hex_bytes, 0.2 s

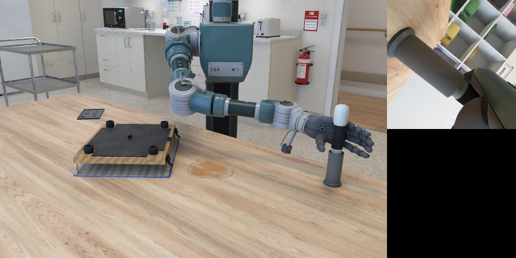R 379 353 857, 3 7 -100, 99 11 4, 96, tips 15 -12 123, 21 103 125, 4 106 125, -12 107 122, -28 105 102. Base. Camera 472, 0 32 95, 100 1 0

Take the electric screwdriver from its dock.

7F880381E800800800000800800800800800800800800800800800800800800800800800800
